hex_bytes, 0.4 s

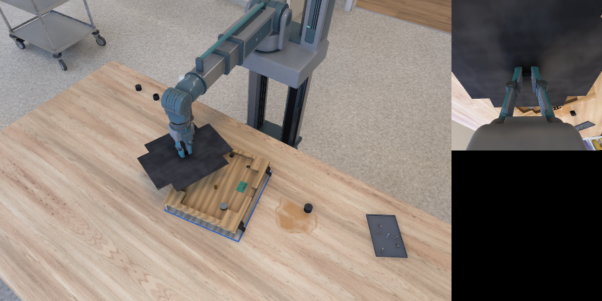R -156 901 776, 0 100 1, 83 -1 56, 17. Base. Camera 1032, -1 76 65, 100 2 0

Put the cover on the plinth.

47397D8637FE80D4D5FF2800800800
